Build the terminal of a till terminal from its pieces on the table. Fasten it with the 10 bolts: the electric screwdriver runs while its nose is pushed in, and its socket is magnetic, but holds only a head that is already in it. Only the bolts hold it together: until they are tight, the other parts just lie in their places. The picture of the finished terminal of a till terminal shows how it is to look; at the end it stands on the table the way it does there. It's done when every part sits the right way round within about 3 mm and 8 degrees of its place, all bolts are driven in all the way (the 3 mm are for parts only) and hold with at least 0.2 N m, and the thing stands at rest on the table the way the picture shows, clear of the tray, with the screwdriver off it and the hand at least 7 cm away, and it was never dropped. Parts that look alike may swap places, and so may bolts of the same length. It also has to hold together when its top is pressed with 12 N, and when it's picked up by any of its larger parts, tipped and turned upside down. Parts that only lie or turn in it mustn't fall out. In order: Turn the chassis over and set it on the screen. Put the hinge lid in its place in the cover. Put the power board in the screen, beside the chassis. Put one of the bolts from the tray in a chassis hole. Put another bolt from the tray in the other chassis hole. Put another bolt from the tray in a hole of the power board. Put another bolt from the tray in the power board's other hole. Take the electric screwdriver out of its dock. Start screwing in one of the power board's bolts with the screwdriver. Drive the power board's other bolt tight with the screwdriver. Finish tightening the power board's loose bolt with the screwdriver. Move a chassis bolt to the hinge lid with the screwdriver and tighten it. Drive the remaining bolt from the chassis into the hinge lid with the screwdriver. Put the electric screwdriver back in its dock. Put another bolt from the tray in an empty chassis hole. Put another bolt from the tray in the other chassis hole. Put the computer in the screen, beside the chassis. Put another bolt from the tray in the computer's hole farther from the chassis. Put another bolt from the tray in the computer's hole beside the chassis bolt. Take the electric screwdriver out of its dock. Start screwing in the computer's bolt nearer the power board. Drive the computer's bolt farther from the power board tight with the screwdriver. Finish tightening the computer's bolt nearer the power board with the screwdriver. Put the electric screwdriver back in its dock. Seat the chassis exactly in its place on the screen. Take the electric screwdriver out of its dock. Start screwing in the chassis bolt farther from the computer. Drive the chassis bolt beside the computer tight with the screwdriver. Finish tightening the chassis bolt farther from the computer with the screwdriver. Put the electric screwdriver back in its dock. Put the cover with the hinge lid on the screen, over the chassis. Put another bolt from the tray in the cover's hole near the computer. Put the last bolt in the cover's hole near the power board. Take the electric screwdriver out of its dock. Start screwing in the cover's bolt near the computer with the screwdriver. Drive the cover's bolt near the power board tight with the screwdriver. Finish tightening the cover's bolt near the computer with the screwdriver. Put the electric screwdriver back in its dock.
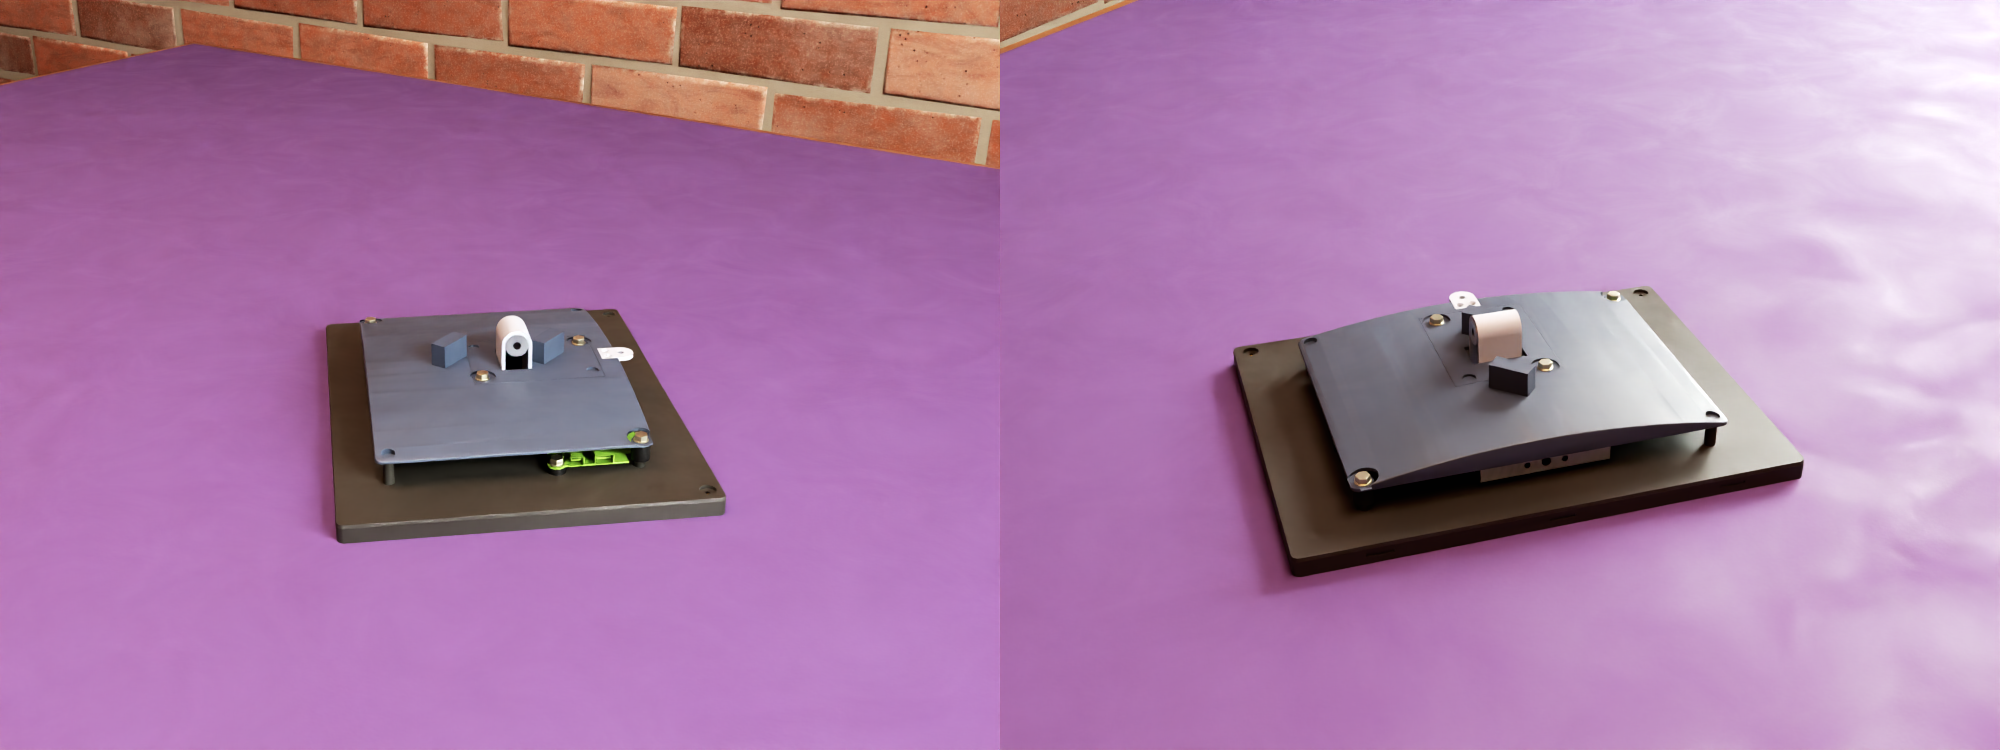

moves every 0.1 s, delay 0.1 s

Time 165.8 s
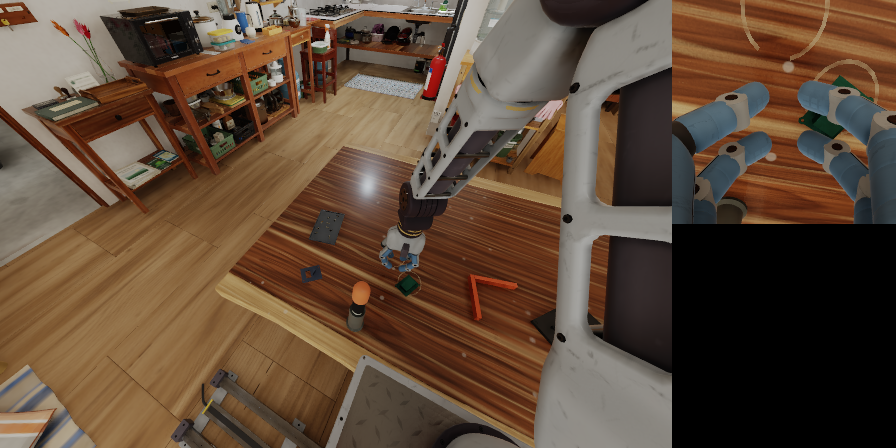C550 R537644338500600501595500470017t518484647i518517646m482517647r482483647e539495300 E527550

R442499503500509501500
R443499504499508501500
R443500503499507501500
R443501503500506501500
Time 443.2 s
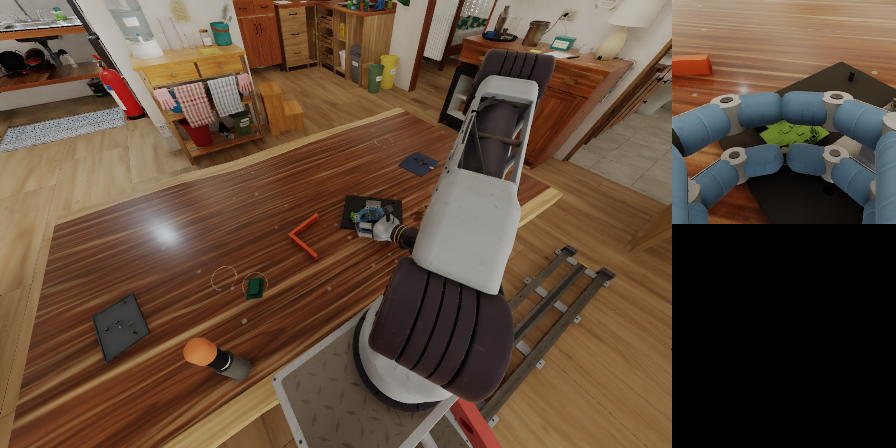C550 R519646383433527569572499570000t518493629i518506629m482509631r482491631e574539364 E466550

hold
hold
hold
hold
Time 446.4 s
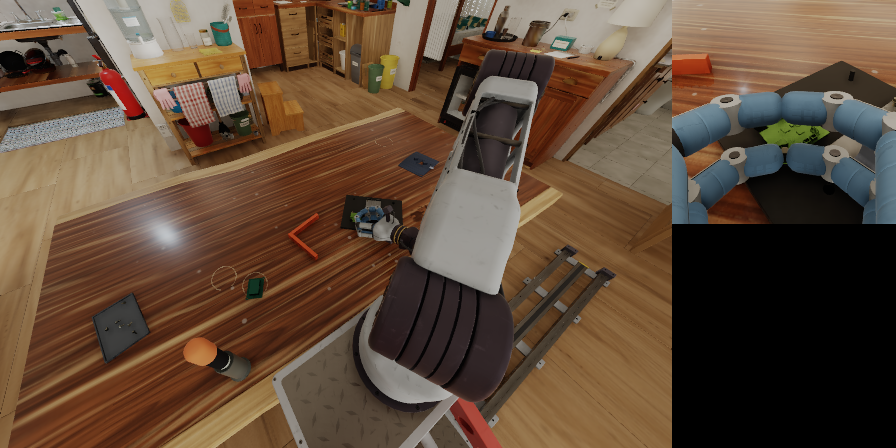C550 R519646383433527569572499570000t518493629i518506629m482509631r482491631e574539365 E466550

R500501500
hold
hold
hold
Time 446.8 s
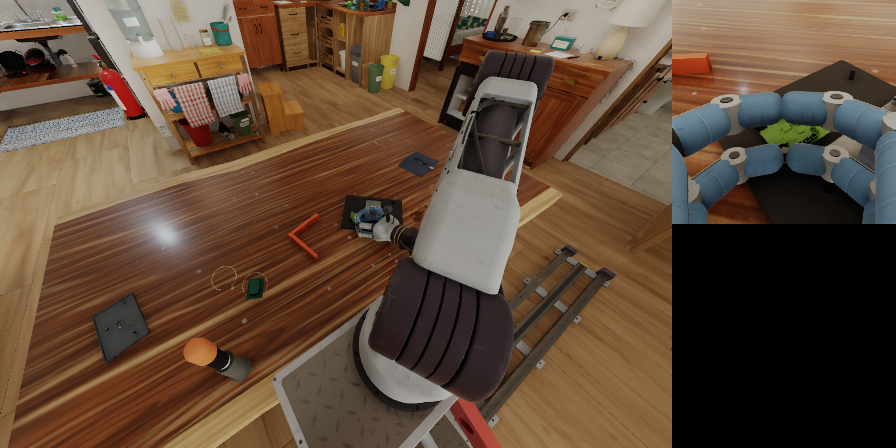C550 R519646383433527569572499570000t518493629i518506629m482509631r482491631e574539365 E466550

hold
hold
hold
hold
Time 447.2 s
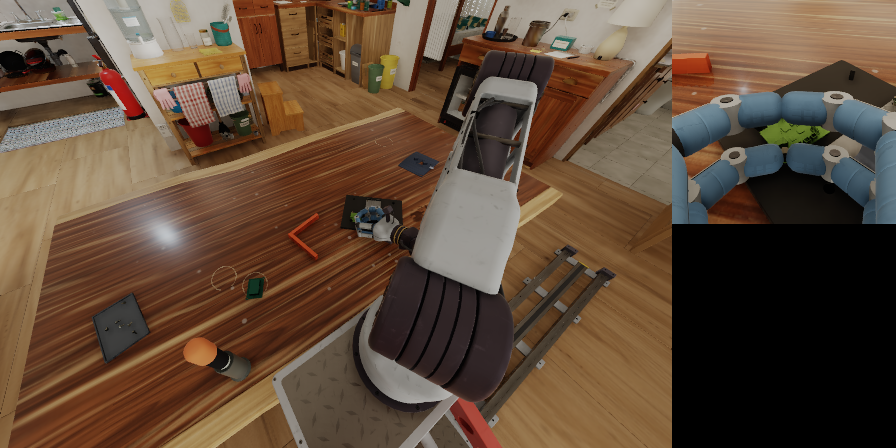C550 R519646383433527569572499570000t518493629i518506629m482509631r482491631e574539365 E466550

hold
hold
hold
Rm500497498
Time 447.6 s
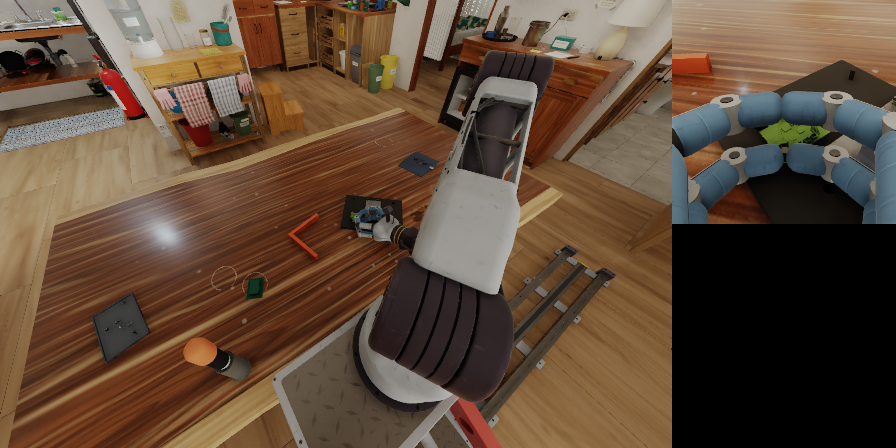C550 R519646383433527569572499570000t518493629i518506629m482509631r482491631e574539365 E466550

Rt500499501i500502501m500499499r500501499
Rt500498501i500504501m500500499r500499499
Ri500503501r500499500
Rt500496501i500504501m500503500r500497500
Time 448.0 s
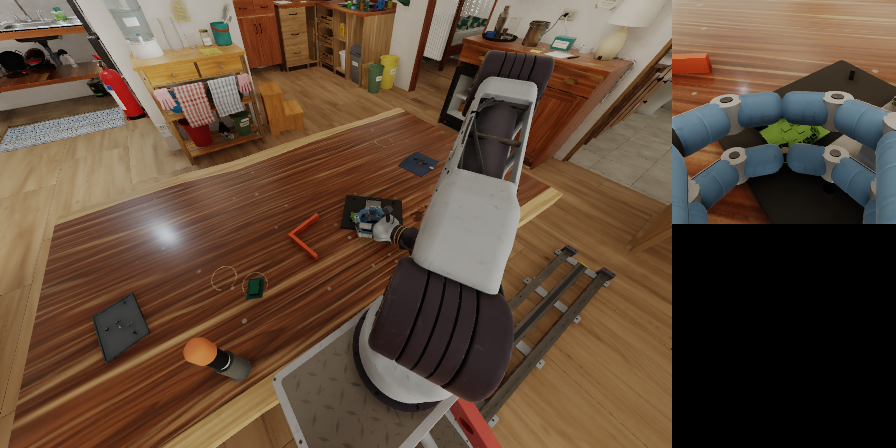C550 R519646383433527569572499570000t518492630i518508630m482509630r482491630e574539365 E466550

hold
Rt500498500m500502500
hold
hold
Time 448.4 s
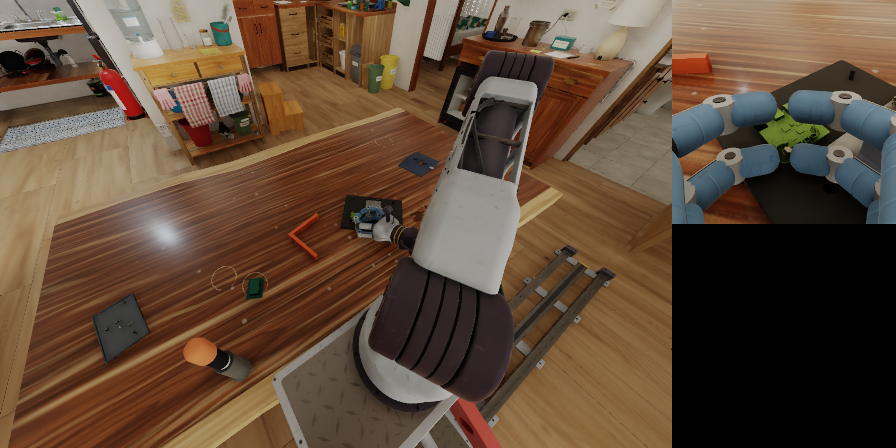C550 R519646383433527569572499570006t518489631i518511631m482511630r482489631e574539365 E466550

hold
hold
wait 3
R500499500
R500496500
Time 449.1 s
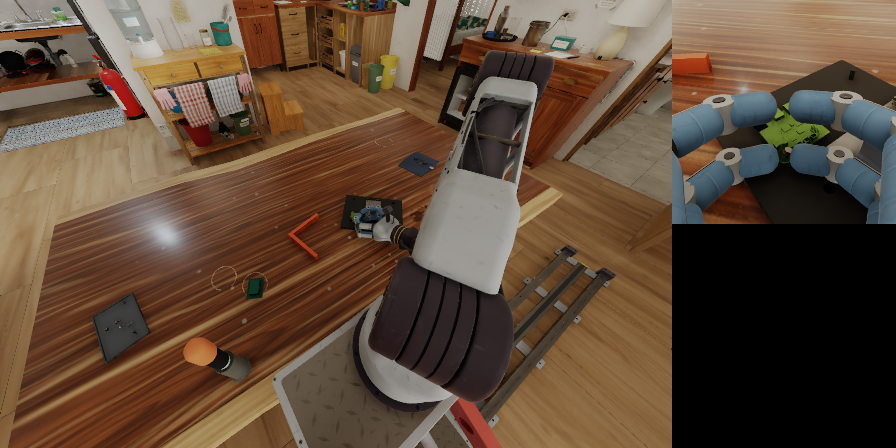C550 R519646383433527569572499570006t518489630i518511631m482511630r482488631e574539365 E466550

R500493499
R500491499
R500491500
R500491500
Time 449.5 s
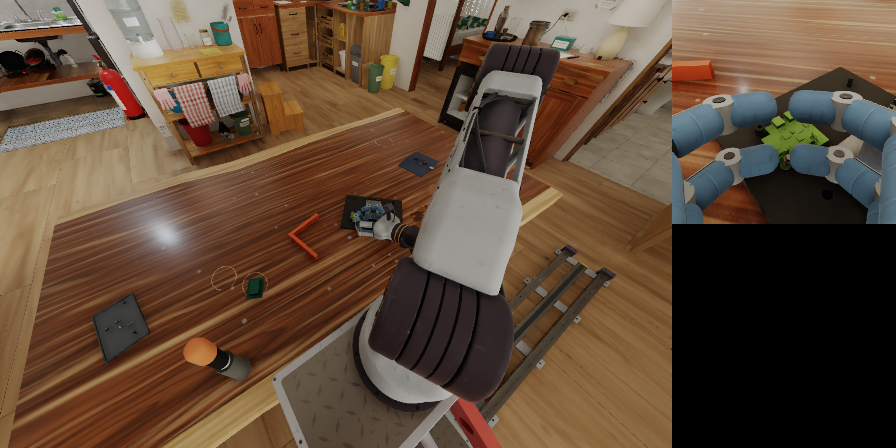C550 R519643383433527569572499570006t518489630i518511631m482511630r482488631e573536363 E466550

R500493500e498493501
R500496500
R500498501
hold
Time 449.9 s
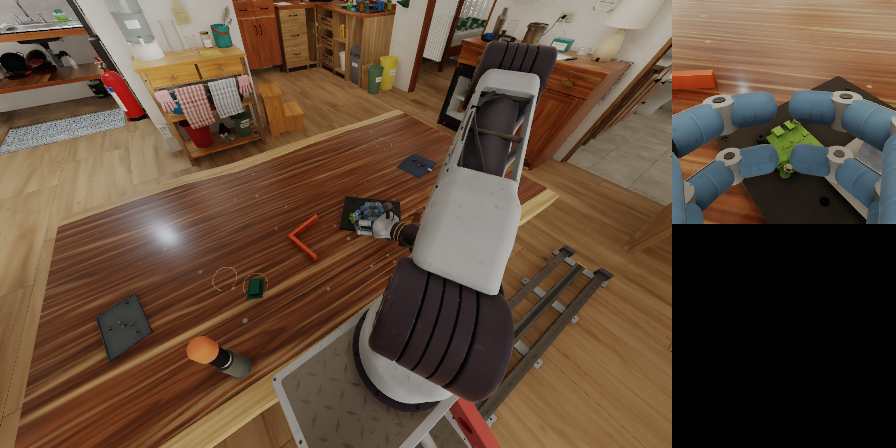C550 R518644384433527569572499570006t518489630i518511631m482511630r482488631e572536364 E466550

hold
hold
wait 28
R500499500
R500496500
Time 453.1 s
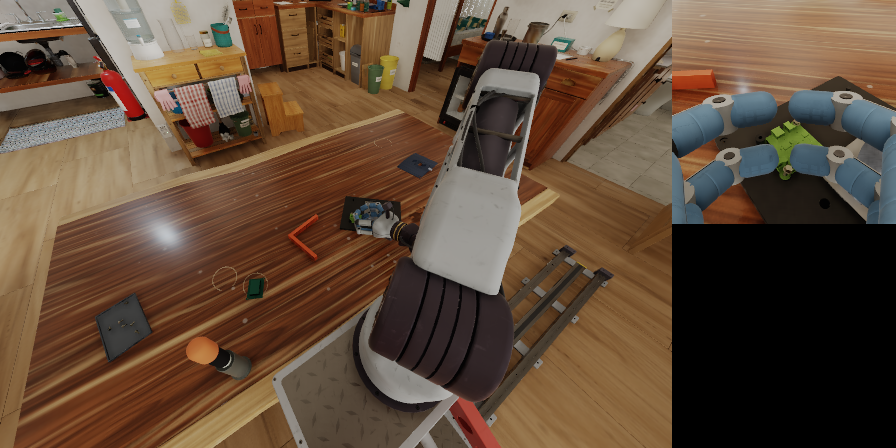C550 R518643384433527569572499570006t518489630i518511631m482511630r482488631e572536364 E466550

R500492500
R500488500
R500486501
R500487501
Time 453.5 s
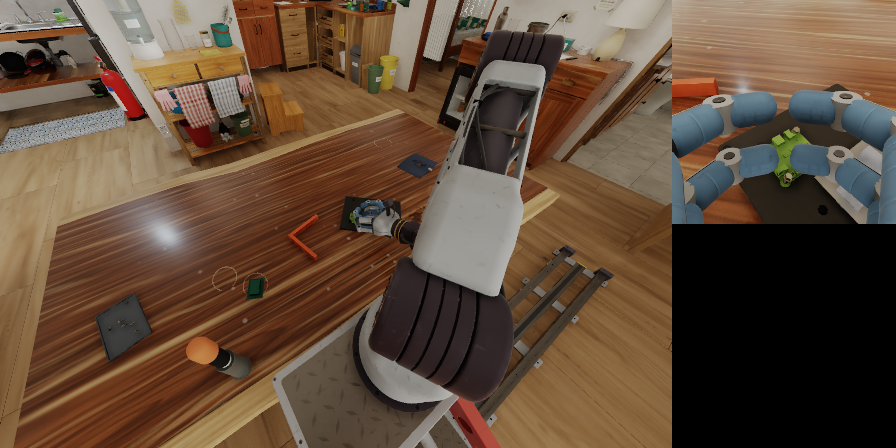C550 R518639385433527569572499570006t518489630i518511631m482511630r482488631e571531362 E466550

R500491500
R500495499
hold
hold
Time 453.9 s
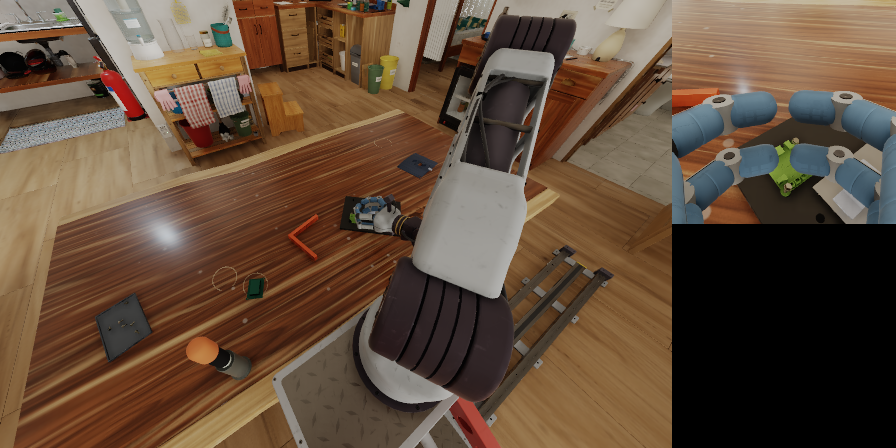C550 R518636384433527569572499570006t518489630i518511631m482511630r482488631e571528361 E466550

R500500501
hold
Rt500499501i500502501m500501501r500499501
Rt500488510i500512510m500512510r500489510
Rt500466518i500534518m500534518r500467518
Rt500452515i500552515m500552515r500448515
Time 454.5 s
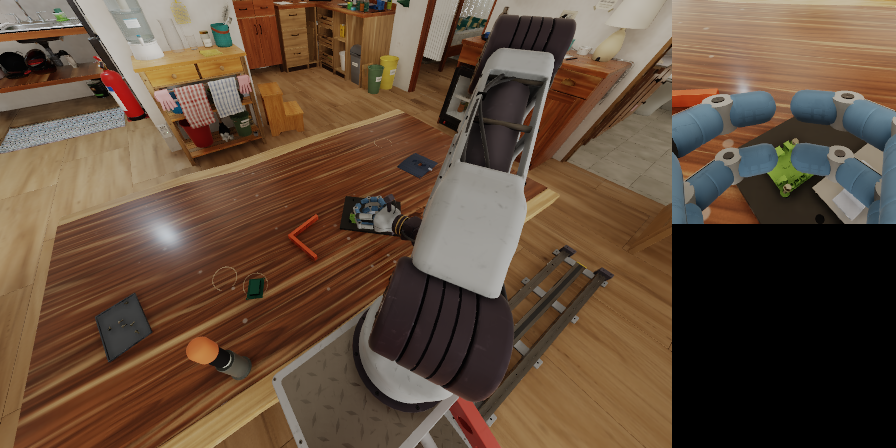C550 R518636385433527569572499570020t518482637i518518637m482517637r482483637e570528361 E466550

Rt500454506i500549506m500549506r500451506
Rt500470499i500532498m500532498r500467498
Rt500485497m500515497
hold
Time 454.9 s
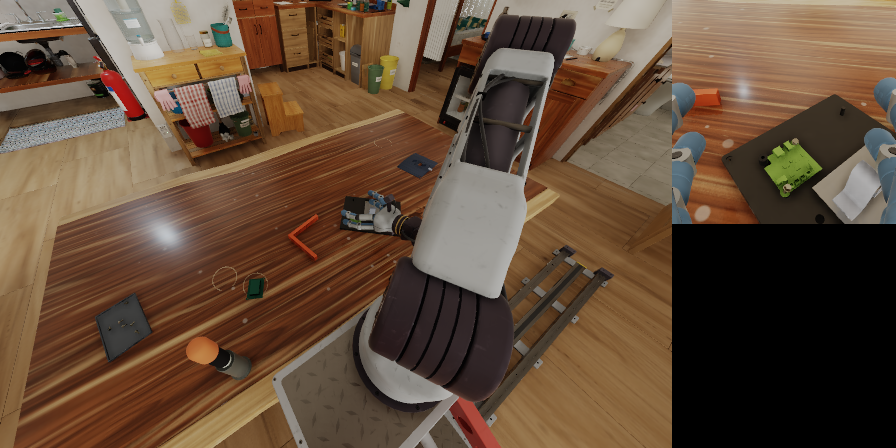C550 R518636385433527569572499570125t518430648i518571648m482571647r482429648e570528361 E466550

hold
Rt500499500
hold
hold
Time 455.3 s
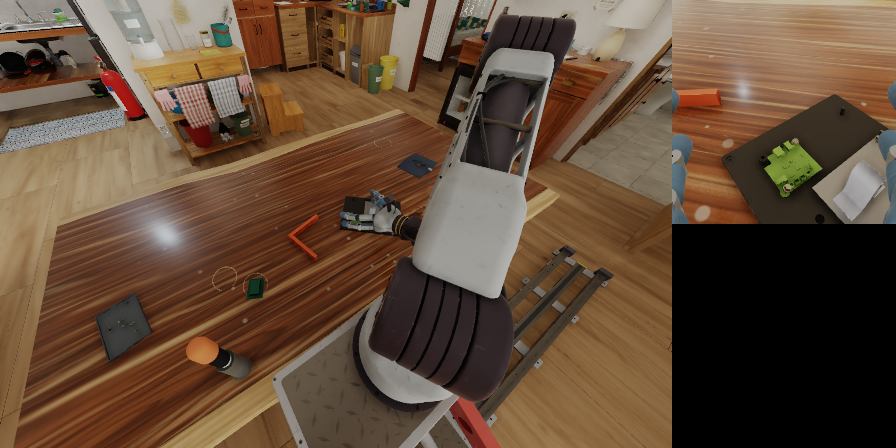C550 R518636385433527569572499570126t518426647i518573647m482574646r482426647e570528361 E466550

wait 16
R500497500500499500500t500504500i500497500m500496500r500503500
R500491500500498500500t500507500i500494500m500493500r500507500
R501479501500493501500t500510500i500491500m500490500r500510500
R502465501499486503500t500510500i500490500m500490500r500510500
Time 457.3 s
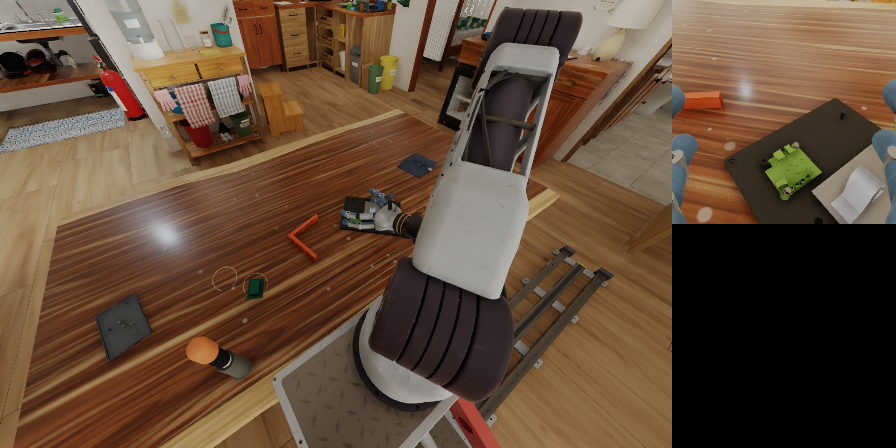C550 R518632384430526566568500573118t518433647i518567647m482567647r482433647e570523358 E466550

R502453502498478503500t500509500i500490500m500490500r500510500
R501446503497470502500t500507500i500489500m500489500r500510500
R500443503496464501500t500505500i500490500m500489500r500511500
R498443500496461499500t500505500i500489500m500489500r500511500
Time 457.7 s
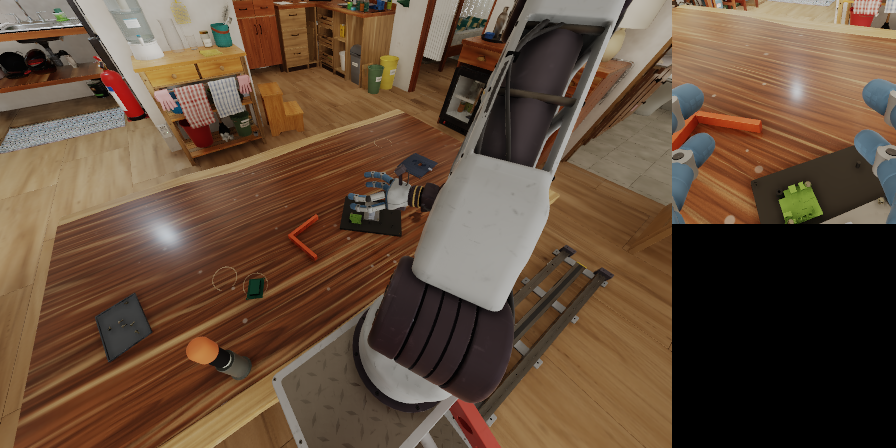C550 R518611385409526533535504594095t518444647i518554647m482554647r482446647e565502346 E466550

R494447494496460497500t500506500i500489500m500489500r500511500
R487452484497459495500t500507500i500489500m500488500r500511500
R478461474498459493500t500508500i500489500m500488500r500511500
R470472465499460491500t500508500i500489500m500489500r500511500
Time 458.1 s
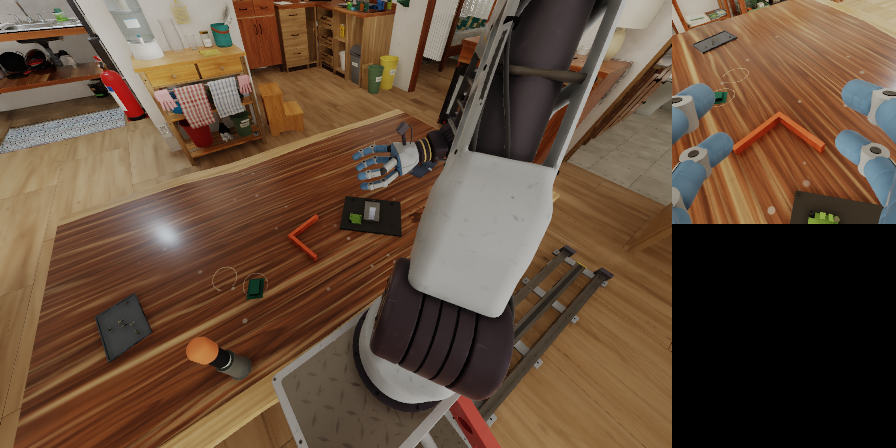C550 R515593379407533484486508599077t518450647i518543647m482542647r482457647e556494341 E466550

R466483460501462490500t500509500i500495500m500495500r500505500
R464491458503462490500t500509500i500495500m500496500r500505500
R464496457505463489500t500509500
R464498457508464489500t500505500
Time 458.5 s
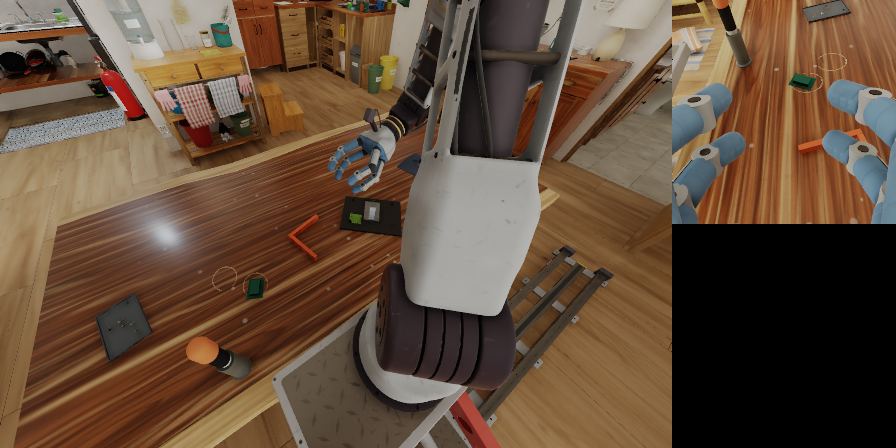C550 R500587359439549437434512574056t518463647i518534647m482534647r482466647e533486336 E466550

R464498455511465489500t500501500i500498500
R464499453513467490500t500504499i500493499m500493499r500507499
R466498451515468491500t500502500i500500499m500499500r500501500
R468499450517469493500m500501500r500499500
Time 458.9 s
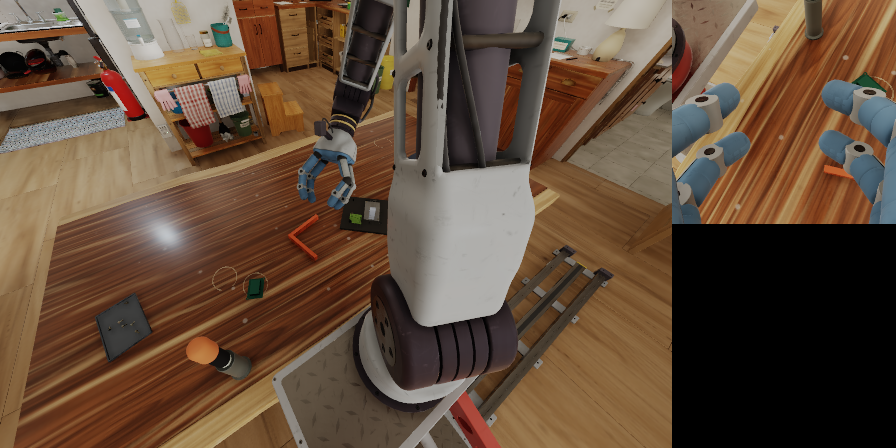C550 R487587339482567428408514537047t518467646i518530646m482530646r482470646e515477320 E466550

R468499450519470495500i500503500
R467498451520472498500
R467498452521473500500
R469498453521474503500
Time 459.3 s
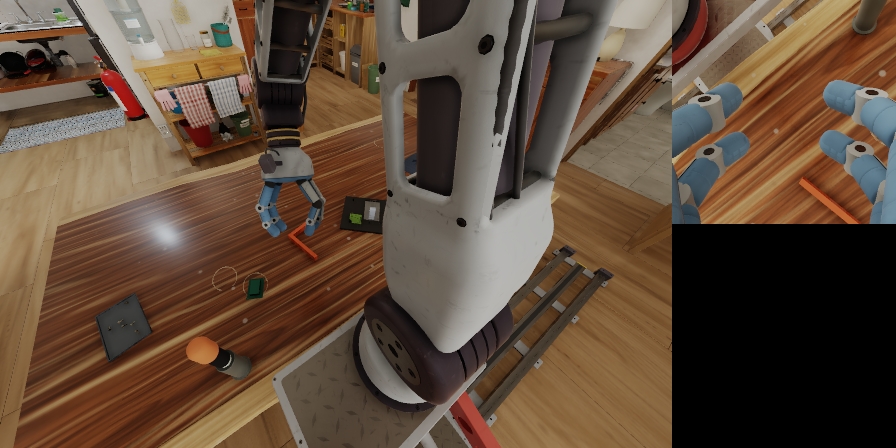C550 R474587319512586450401514500050t518467647i518533646m482532646r482467647e510469296 E466550

R470499453521475506500
R470499453519476509500
R469499453518477511500
R469499451516478513500
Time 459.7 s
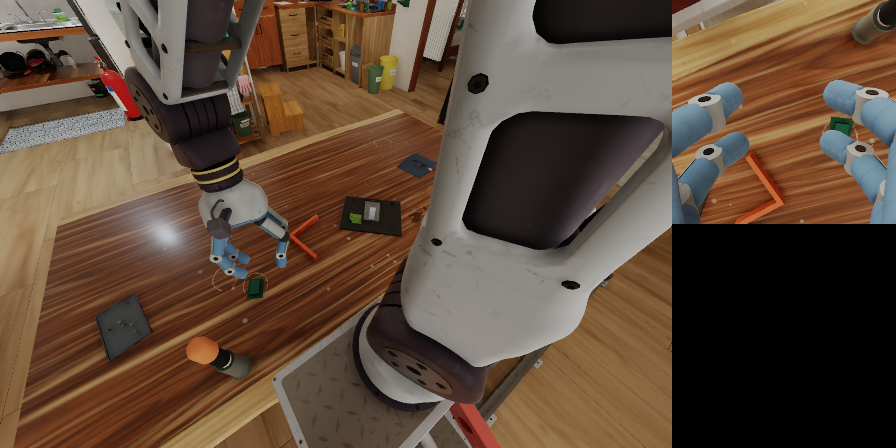C550 R463587303516596479405509471050t518467647i518533646m482533646r482467647e516467282 E466550

R469500450513481513500
R470502453509485511500
R471506456505490508500
R473512460502495505500
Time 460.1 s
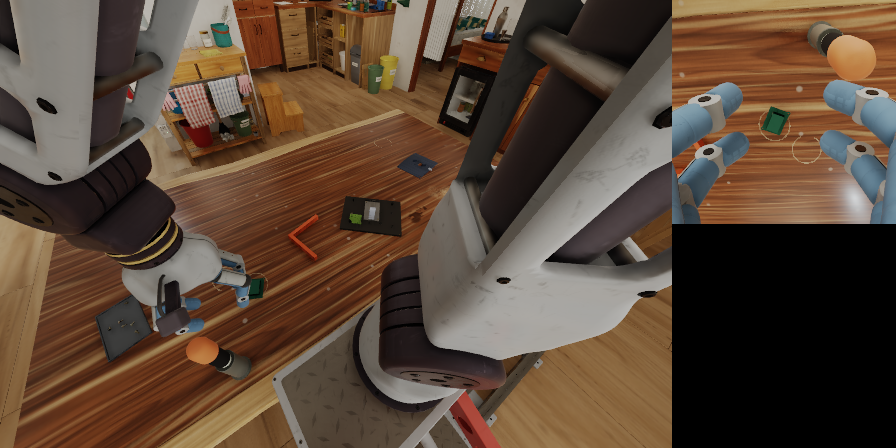C550 R448588282501600500415501447050t518467647i518533646m482533646r482467647e521466275 E466550

R478516468
R487517482499500501500
R495514494
hold
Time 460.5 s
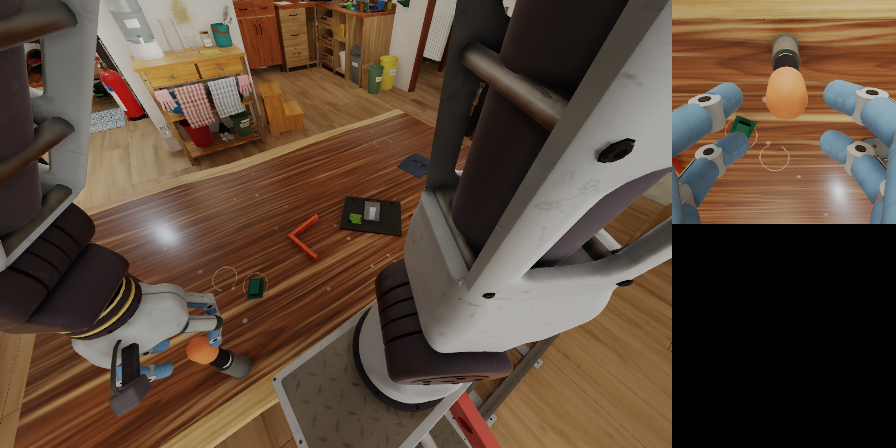C550 R442594273499600501416500446050t518467647i518533646m482533646r482467647e512467274 E466550

hold
hold
hold
hold
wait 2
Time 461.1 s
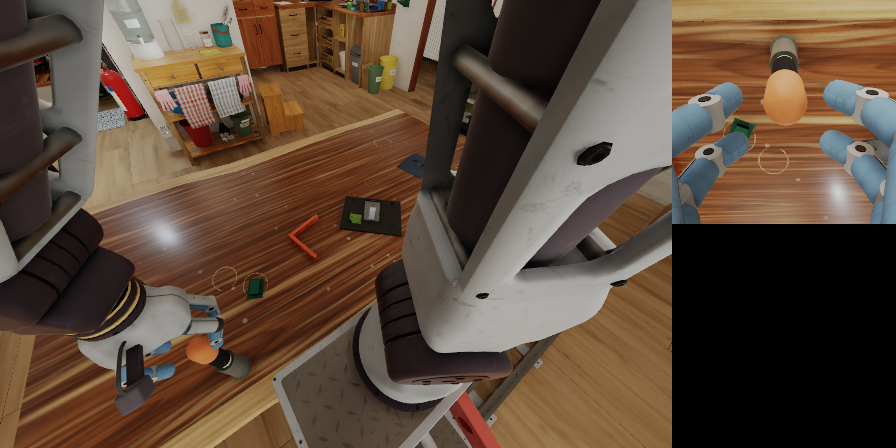C550 R442595273499600500416499446050t518467647i518533646m482533646r482467647e511467274 E466550

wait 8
R500503500
R499509500
R499518500
R500528500
R500535500
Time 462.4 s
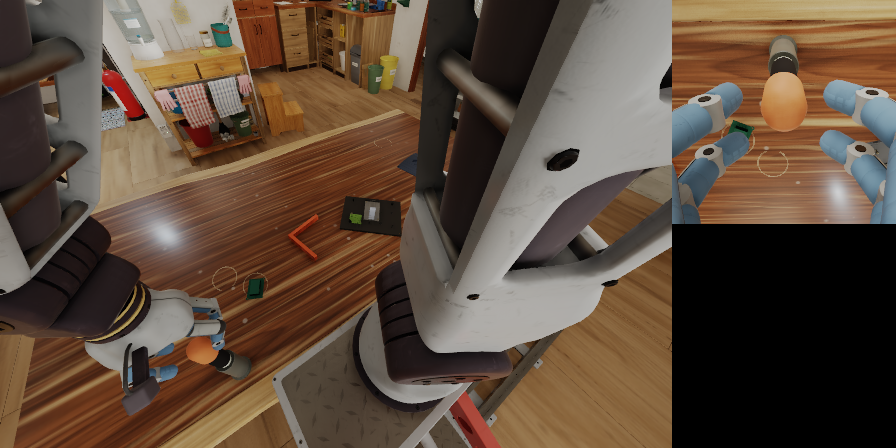C550 R442600273499600500416499446050t518467647i518533646m482533646r482467647e505468274 E466550

R499538500
R499536500500500500500
R500531500
R501523500500500500500
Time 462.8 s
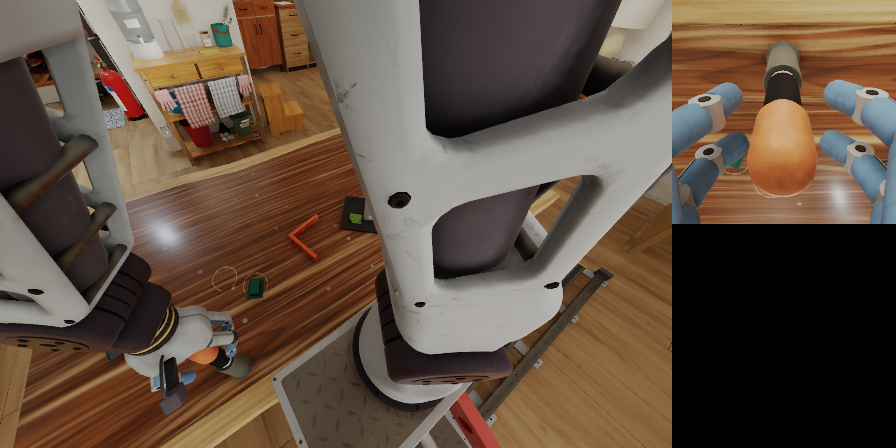C550 R442615273500600500416500446050t518467647i518533646m482533646r482467647e490473274 E466550

R501515500
R501508500
hold
hold
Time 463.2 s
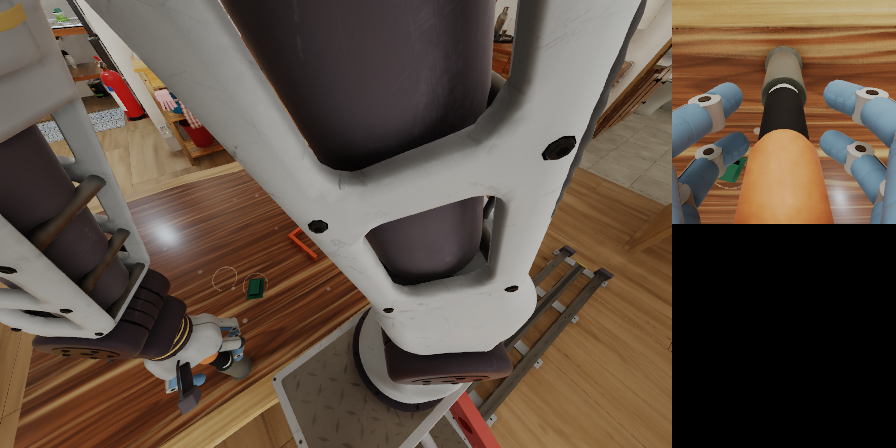C550 R442621273500600500416500446050t518467647i518533646m482533646r482467647e486474274 E466550

hold
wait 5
R499503501
R499505502
R499506501e498506502
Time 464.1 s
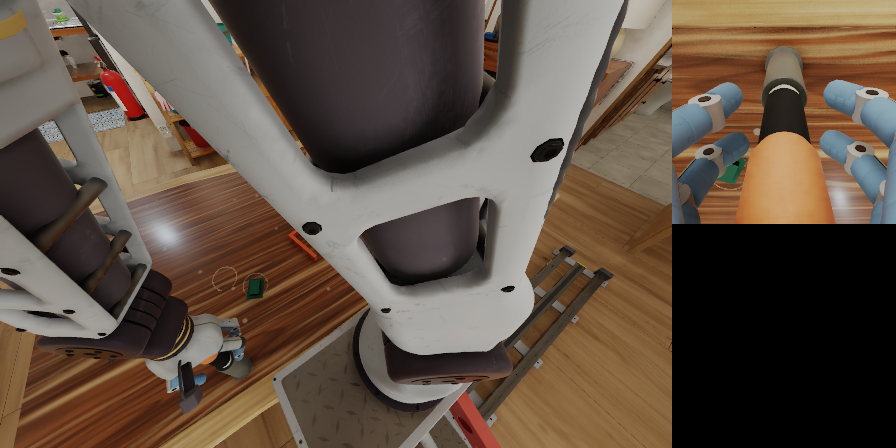C550 R442622273500600500416500446050t518467647i518533646m482533646r482467647e485475274 E466550

R500505500
R500504500
R501501499
hold
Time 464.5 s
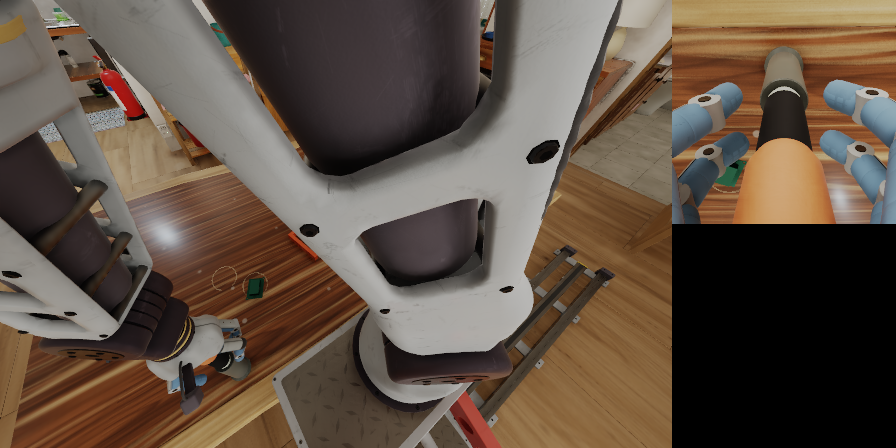C550 R442622273500600500416500446050t518467647i518533646m482533646r482467647e485475274 E466550

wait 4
Rt500501500r500501500
Rt500504500i500496500m500496500r500504500
Rt500505500i500495500m500495500r500505500
Rt500506500m500495500r500505500
Rt500506500i500495500m500495500r500505500
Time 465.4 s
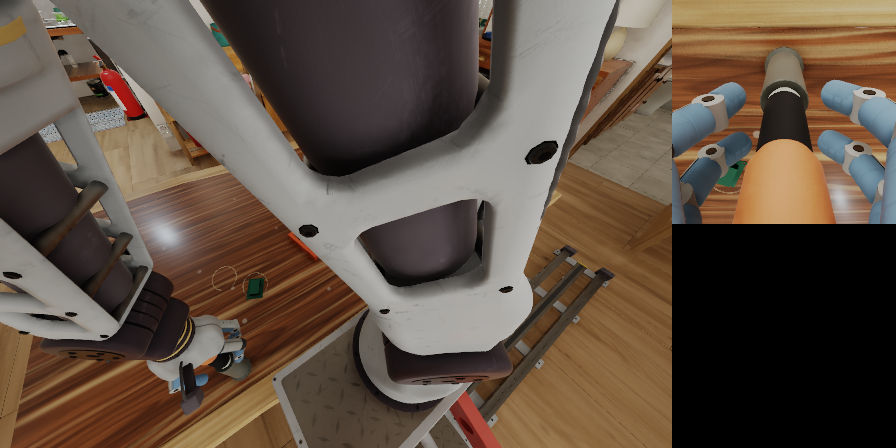C550 R442622273500600500416500446043t518471647i518529646m482529647r482471647e485475274 E466550

Rt500506500i500495500m500495500r500505500
Rt500506500i500495500m500495500r500505500
Rt500506500i500495500m500495500r500505500
Rt500506500i500495500m500495500r500505500
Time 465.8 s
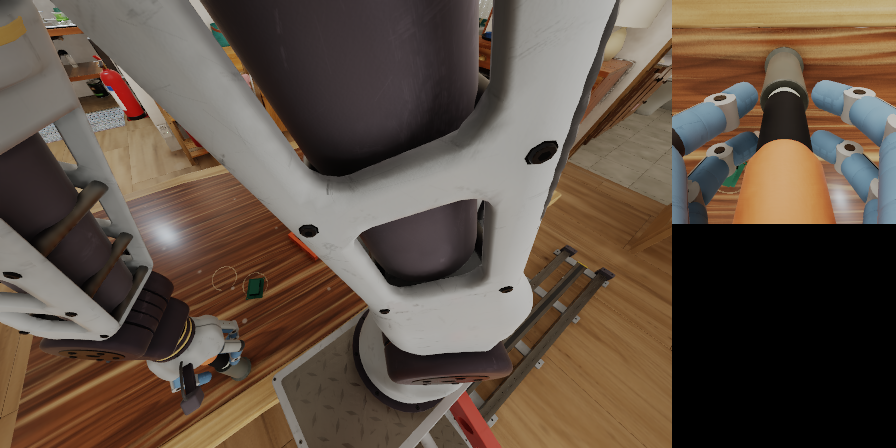C550 R442622273500600500416500446030t518478647i518524646m482524646r482476647e485475274 E466550

Rt500506500i500495500m500495500r500505500
Rt500506500i500495500m500495500r500505500
Rt500506500i500495500m500495500r500505500
Rt500506500i500495500m500495500r500505500
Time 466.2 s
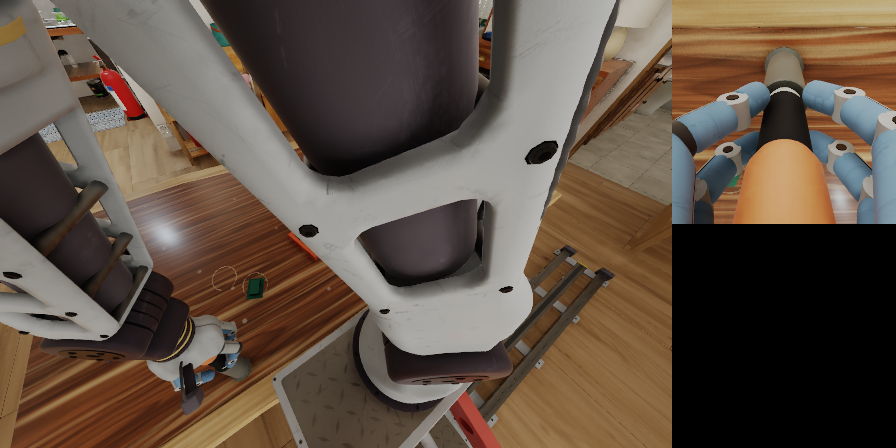C550 R442622273500600500416500446018t518485647i518519646m482519646r482481647e485475274 E466550

Rt500506500i500495500m500495500r500505500
Rt500506499i500495500m500495500r500505500
Rt500507499i500495500m500495500r500505500
Ri500495500m500495500r500505500
